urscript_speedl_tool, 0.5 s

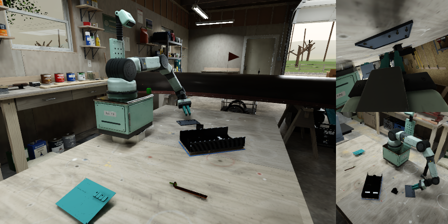R 147 355 1278, 21 57 -79, 98 -13 17, 15. Camera 418, 0 26 97, 100 -1 0

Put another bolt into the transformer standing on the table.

speedl(in_tool([0.036, 0.003, 0.012, -0.01, -0.19, -0.27]), a=5)
rq_move(213)
